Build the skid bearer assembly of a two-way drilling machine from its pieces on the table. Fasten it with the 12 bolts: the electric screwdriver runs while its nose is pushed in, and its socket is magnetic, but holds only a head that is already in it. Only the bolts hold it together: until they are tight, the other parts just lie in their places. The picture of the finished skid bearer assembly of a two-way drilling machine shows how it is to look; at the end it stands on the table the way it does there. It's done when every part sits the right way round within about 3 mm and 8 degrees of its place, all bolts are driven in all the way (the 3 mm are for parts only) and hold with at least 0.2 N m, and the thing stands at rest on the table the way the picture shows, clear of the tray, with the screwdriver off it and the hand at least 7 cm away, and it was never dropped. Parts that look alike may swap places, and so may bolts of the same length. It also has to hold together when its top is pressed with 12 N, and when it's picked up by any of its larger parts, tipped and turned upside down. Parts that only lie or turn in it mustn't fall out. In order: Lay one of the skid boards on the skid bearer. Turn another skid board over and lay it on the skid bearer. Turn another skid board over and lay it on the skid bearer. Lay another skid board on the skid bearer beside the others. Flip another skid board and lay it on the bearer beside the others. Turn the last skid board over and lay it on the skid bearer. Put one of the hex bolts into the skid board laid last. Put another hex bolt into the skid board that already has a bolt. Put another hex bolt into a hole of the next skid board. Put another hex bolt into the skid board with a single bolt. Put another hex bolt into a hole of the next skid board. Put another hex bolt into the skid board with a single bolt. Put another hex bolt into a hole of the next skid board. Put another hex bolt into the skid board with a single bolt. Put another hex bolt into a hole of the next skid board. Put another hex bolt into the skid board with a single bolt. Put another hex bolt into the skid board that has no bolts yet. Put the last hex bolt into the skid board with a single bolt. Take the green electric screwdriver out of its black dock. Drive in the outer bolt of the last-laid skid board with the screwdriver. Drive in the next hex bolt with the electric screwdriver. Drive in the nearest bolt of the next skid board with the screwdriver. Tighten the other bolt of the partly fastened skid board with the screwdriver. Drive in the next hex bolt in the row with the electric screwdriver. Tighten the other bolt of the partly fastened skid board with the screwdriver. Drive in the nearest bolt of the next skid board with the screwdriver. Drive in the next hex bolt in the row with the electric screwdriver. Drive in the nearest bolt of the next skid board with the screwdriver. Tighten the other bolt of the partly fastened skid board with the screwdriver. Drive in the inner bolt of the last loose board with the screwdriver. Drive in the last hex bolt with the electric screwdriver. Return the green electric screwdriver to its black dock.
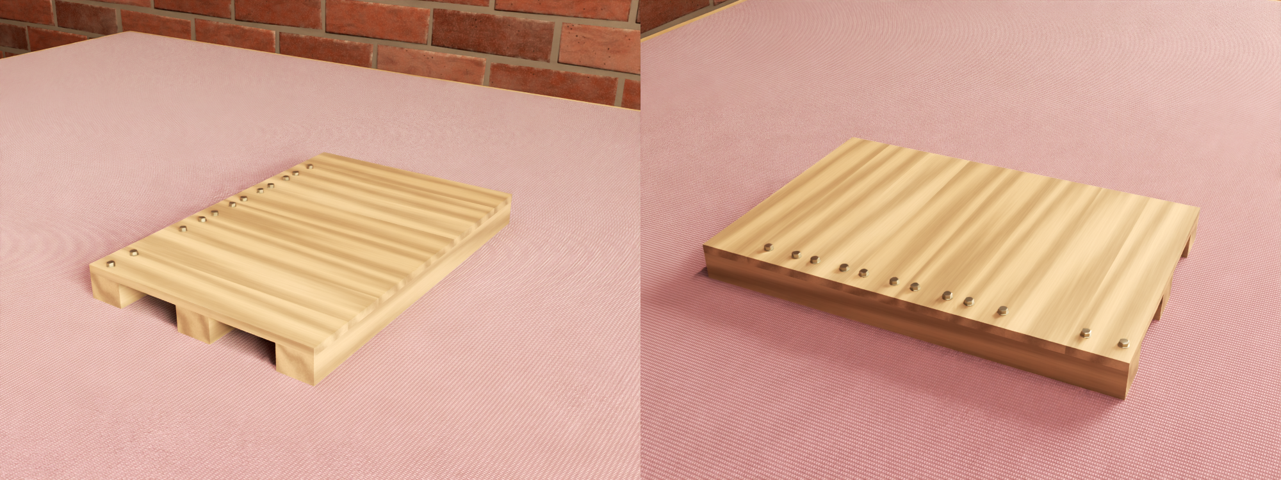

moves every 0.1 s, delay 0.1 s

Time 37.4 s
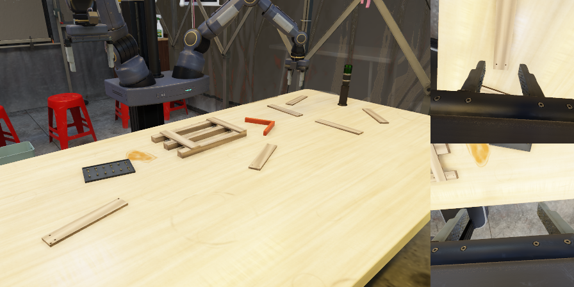C523 R399548510499600500422499437110e386466584 L600597662500600500579500439052e538491663

hold
hold
L499499501
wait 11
L500502501
